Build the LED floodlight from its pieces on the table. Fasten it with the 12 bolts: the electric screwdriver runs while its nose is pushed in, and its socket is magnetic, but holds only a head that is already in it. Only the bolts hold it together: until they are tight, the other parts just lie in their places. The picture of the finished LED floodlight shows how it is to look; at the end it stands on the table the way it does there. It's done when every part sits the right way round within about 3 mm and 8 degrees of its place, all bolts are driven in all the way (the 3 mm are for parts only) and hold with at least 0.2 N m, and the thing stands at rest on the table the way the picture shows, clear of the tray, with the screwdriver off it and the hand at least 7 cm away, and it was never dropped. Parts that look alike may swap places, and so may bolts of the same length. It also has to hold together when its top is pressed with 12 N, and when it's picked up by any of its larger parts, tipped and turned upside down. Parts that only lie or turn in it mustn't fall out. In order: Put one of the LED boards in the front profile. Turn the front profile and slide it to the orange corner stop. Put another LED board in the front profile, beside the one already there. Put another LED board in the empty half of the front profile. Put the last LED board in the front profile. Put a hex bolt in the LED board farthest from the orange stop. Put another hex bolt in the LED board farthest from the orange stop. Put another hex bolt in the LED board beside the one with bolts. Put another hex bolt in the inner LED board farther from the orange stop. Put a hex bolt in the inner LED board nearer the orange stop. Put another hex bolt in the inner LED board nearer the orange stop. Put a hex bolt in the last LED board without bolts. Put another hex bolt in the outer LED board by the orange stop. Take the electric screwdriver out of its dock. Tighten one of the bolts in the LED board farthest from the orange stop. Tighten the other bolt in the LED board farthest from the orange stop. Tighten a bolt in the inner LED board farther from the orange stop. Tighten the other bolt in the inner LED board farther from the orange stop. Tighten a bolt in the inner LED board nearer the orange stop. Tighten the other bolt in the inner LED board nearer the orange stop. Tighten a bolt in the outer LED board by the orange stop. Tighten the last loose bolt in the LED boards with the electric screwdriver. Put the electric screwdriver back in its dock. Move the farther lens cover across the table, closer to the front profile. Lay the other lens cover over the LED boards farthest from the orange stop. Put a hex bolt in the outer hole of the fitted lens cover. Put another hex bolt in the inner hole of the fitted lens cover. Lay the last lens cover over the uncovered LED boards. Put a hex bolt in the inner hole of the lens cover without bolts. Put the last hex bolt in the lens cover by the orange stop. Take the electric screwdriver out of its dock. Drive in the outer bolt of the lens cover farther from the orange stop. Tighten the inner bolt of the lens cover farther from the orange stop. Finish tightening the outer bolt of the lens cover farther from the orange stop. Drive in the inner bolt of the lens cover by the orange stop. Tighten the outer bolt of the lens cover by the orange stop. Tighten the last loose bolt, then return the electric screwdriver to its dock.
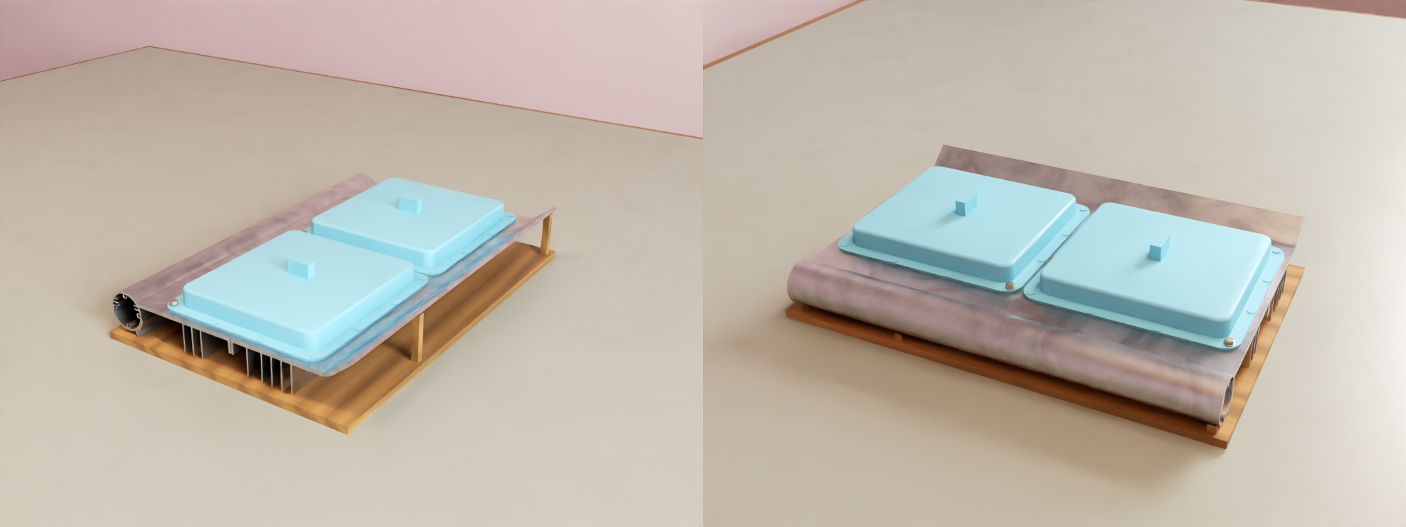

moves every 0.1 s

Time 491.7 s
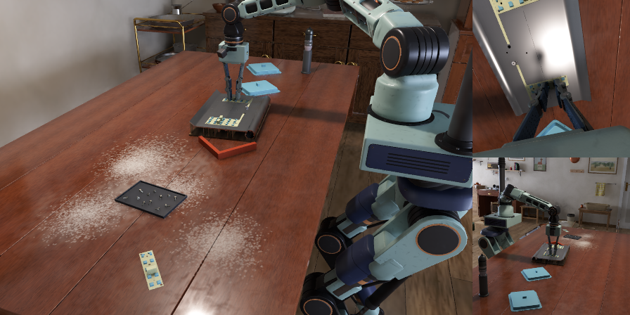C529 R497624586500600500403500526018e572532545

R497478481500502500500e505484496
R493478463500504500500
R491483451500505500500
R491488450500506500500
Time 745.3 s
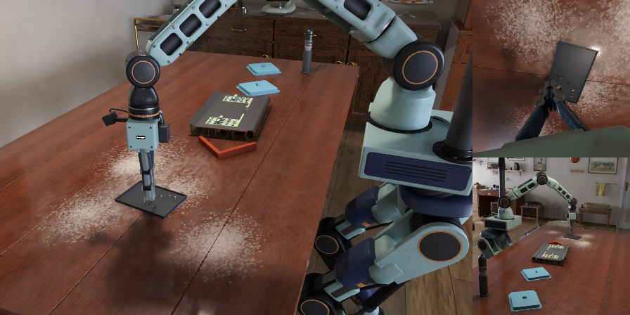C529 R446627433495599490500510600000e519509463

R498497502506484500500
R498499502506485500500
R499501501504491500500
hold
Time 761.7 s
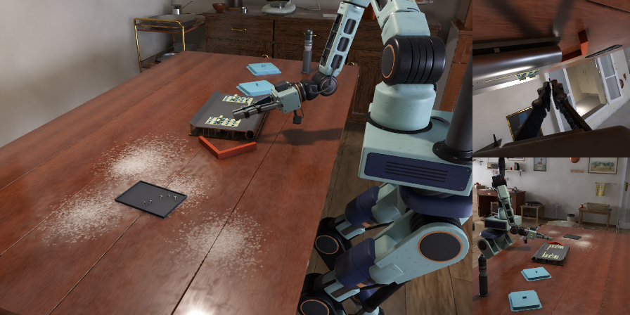C529 R501619526406528483517498402006e592515539

R495508519
R496507515
R498507508
R499506504
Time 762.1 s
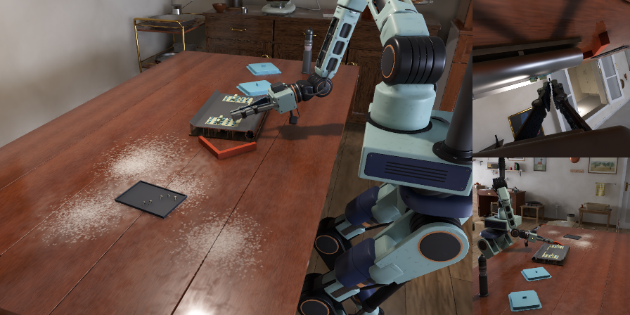C529 R499623534406528483517498402006e591519541

R499504501
R499503500
R500503500500500501500
hold
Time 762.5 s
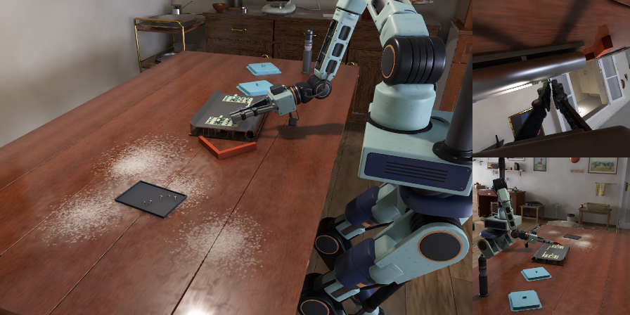C529 R498624534406528483517498401006e591520542

hold
hold
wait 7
R499500500
hold
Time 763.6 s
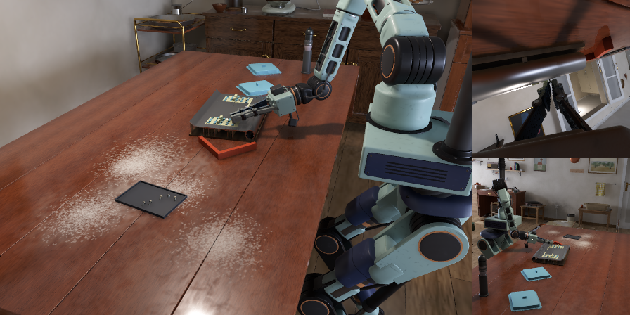C529 R498624534405528483517498401006e591521542

hold
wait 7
R500502500
R500504500
R500505500
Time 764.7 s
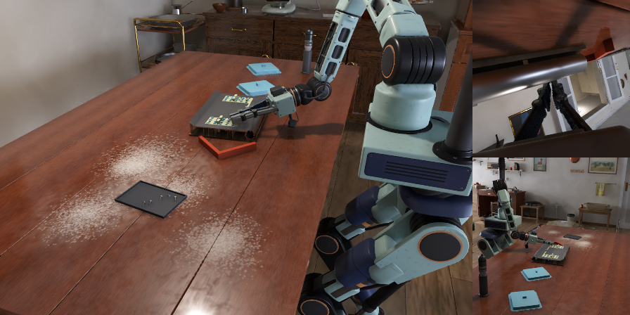C529 R498625534405528483517498401006e591522542

hold
hold
hold
hold
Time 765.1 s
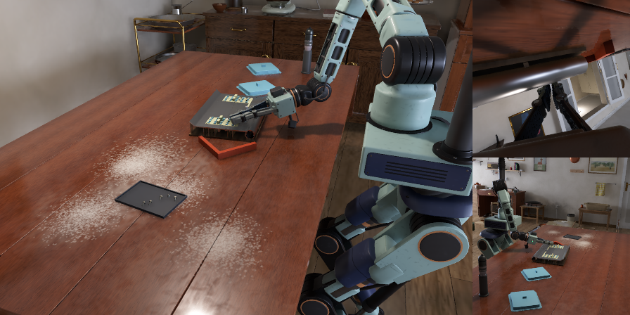C529 R498626534405528483517498401006e591522543

hold
hold
hold
hold
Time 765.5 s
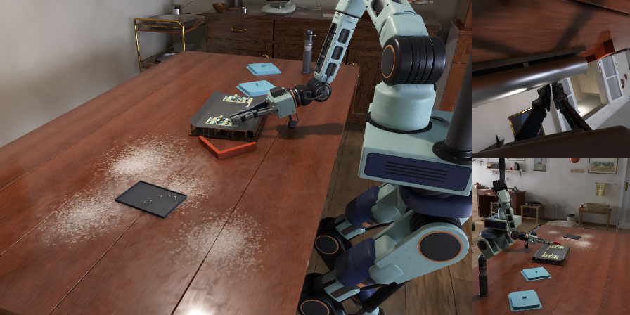C529 R498626534405528483517498401006e591522543

hold
hold
hold
hold
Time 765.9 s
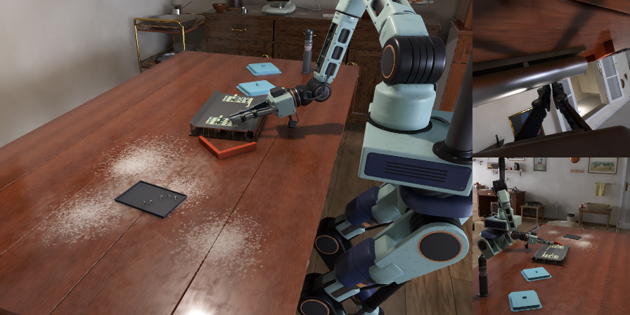C529 R498626534405528483517498401006e591522543

hold
hold
hold
hold
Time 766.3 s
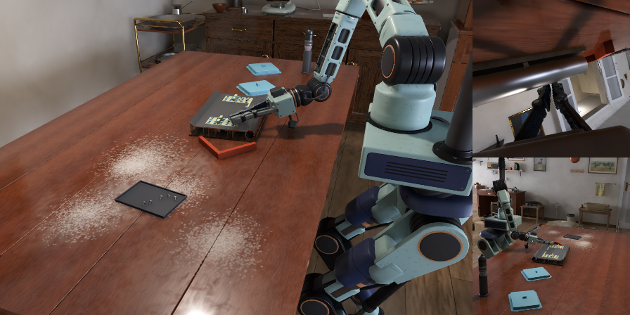C529 R498626534405528483517498401006e591522543

hold
hold
hold
hold
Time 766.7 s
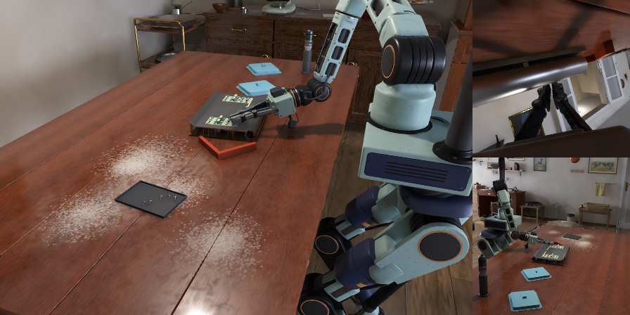C529 R498626534405528483517498401006e591522543

hold
hold
hold
hold
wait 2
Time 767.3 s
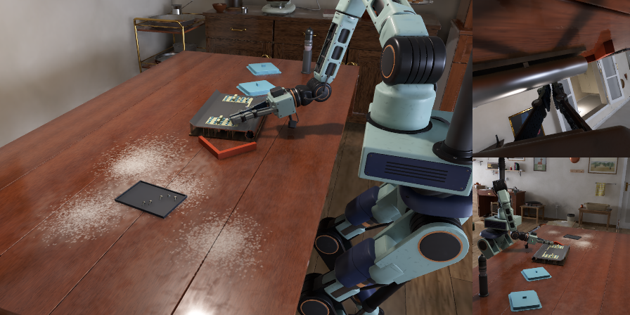C529 R498626534405528483517498401006e591522543

hold
hold
hold
hold
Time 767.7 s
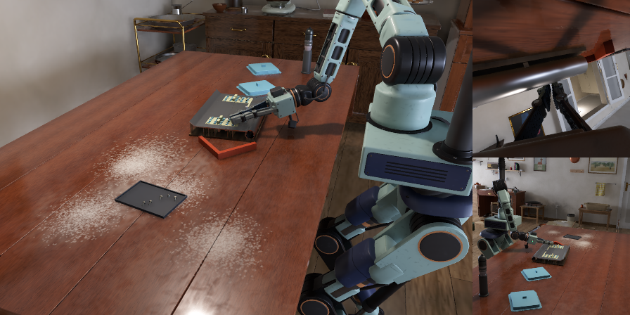C529 R498626534405528483517498401006e591522543

hold
hold
hold
hold
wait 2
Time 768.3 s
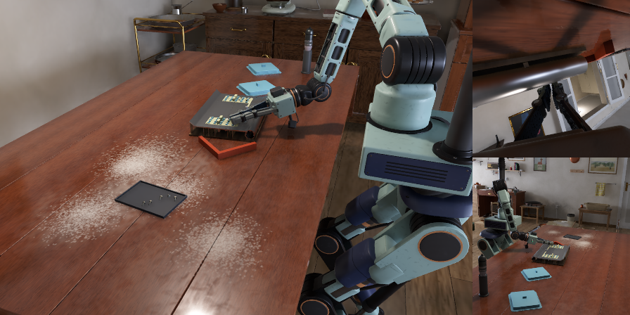C529 R498626534405528483517498401006e591522543

hold
hold
hold
hold
hold
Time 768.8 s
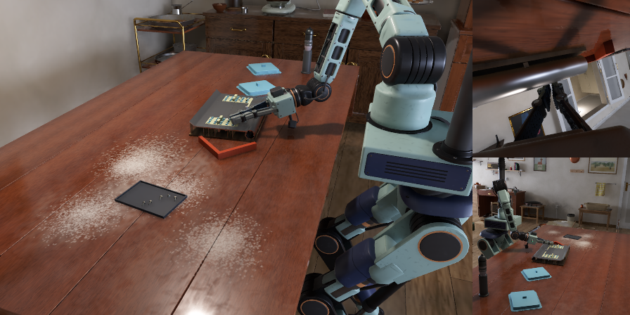C529 R498626534405528483517498401006e591522543

hold
hold
hold
hold
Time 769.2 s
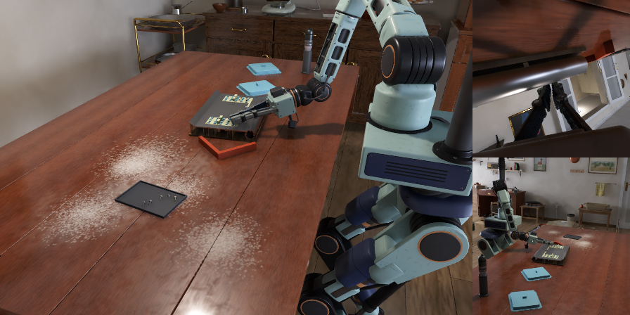C529 R498626534405528483517498401006e591522543

hold
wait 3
R500500500500500500515
R500500500500500500504
hold
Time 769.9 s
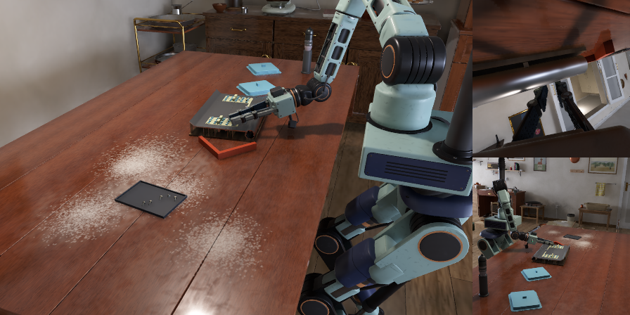C529 R498626534405528483517498402017e591522543

R501496500501499500500
R503489499502498500500
R498483492506494502500
R489481483512487504500
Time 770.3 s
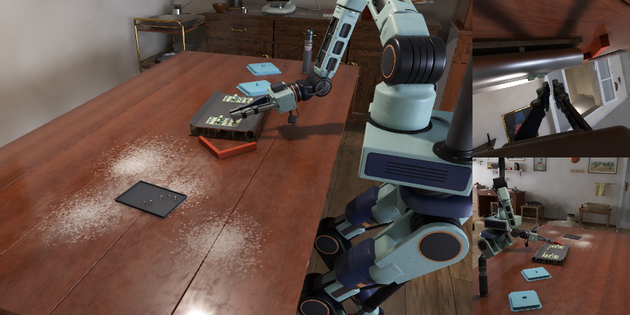C529 R498620532406527478524506403010e591518541

R482482473518481506500
R481484468522477508490
R482486464523475510500
R483488463523474511500
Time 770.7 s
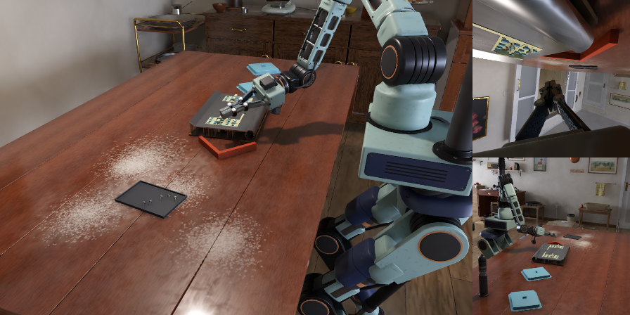C529 R489614517415528456552540424000e582513537

R486491464522475512500
R487494464522475513500
R489496464521474514500
R490497465520474515500
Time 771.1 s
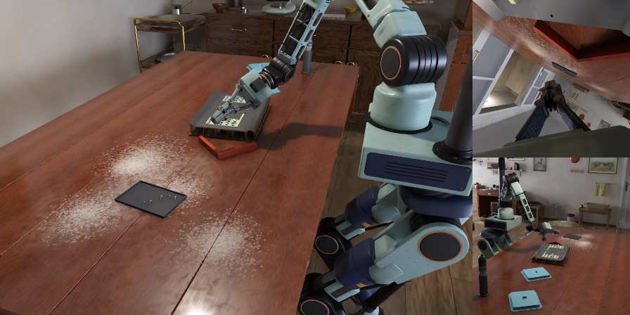C529 R484612502431531435563570467000e573512534

R492498466519474515500
R493500467518474516500
R494502468518474517500
R496504470517474517500
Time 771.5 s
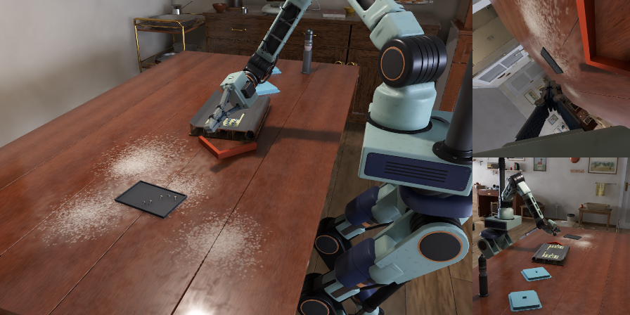C529 R481612488451538421548587512000e563512531

R498504472516473517500
R498504473516473518500
R498505474515473519500
R499506476513473518500
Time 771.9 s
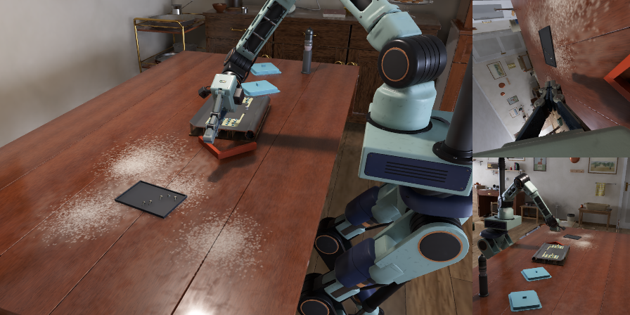C529 R480614478471546416516589543000e554513527

R498506478512473518500
R497506479512472518500
R497507480511472518500
R497507481510471519500
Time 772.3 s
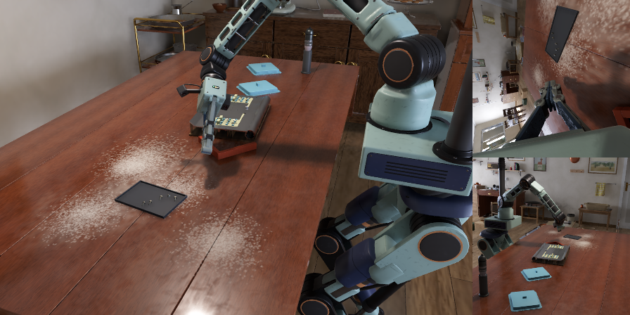C529 R478617467496558419465575556000e545514521

R496508483510471519500
R495508483509471519500
R494507484508470518500
R493506486508470517500
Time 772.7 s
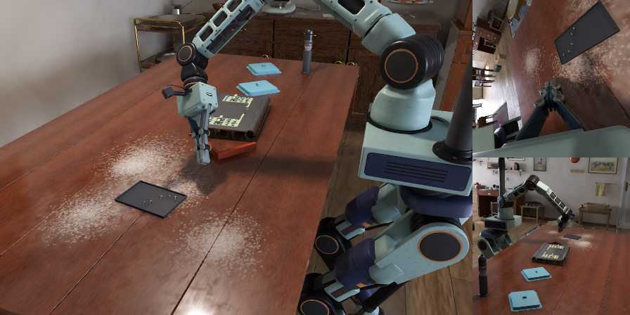C529 R476620461513570430424553539000e536516514

R492506487507470517500
R491507487507469517500
R489507488506469517500
R487506487506469516500
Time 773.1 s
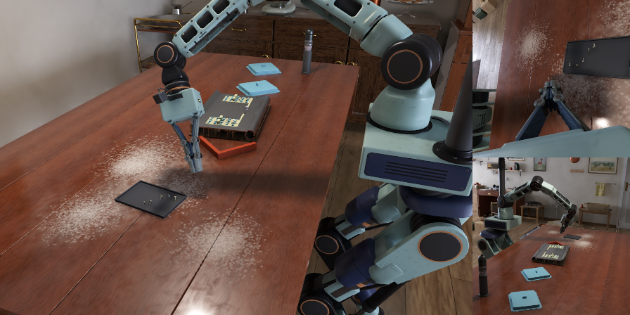C529 R471623456523581447404528501000e528517505

R486505487506469516500
R485505486506469515500
R483505485505468515500
R481505484505468515500
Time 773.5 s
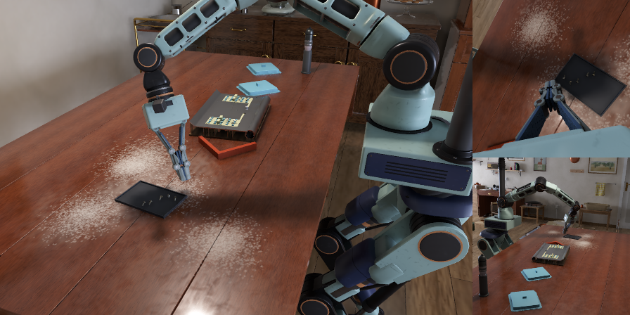C529 R465625450526590464408511462000e521519495

R479505483506468514500
R478505482506468513500
R481507483505472511500
R485510486504478509500
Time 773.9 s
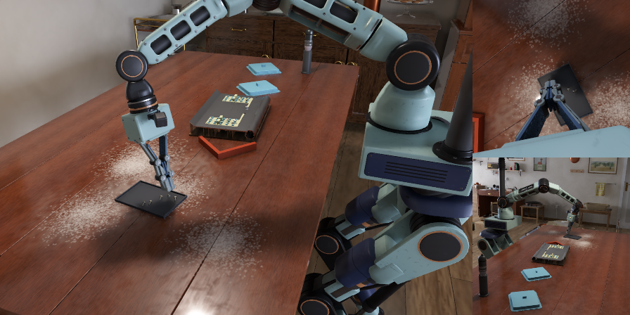C529 R454628442520597485438501422000e515522483

R490511491502486506500
R496511495501494503500
R499509499
R500506500500500501500
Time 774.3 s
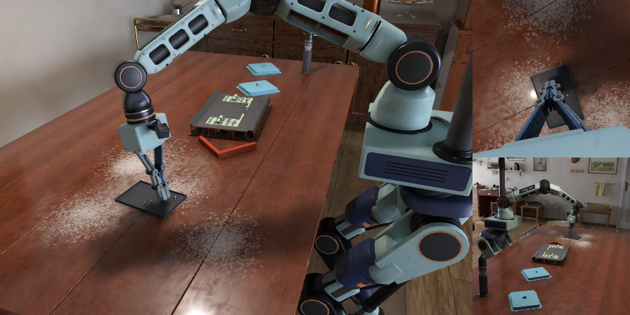C529 R452633441517598489445500416000e513525480

R500503501
hold
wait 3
R499500500
R498501500
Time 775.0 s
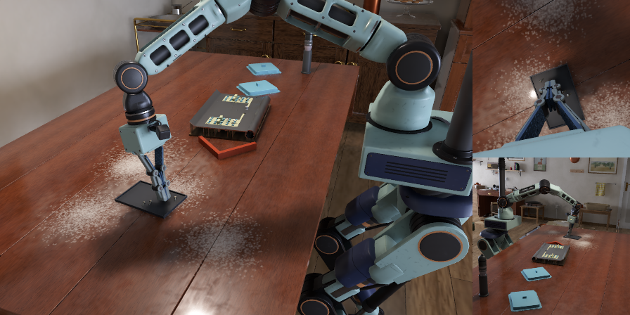C529 R452633441517598489445500416000e513525480

R497502500500500499500
R497502501
R497501502
R496500502
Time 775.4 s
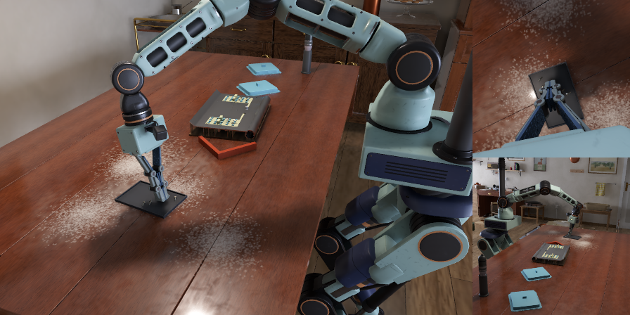C529 R451633441518598488445500416000e512527480

R497500501
R498500500
hold
hold
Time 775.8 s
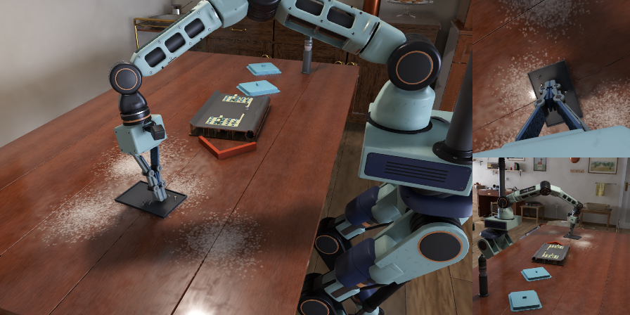C529 R450633442518598488445500416000e512528479

hold
hold
hold
hold
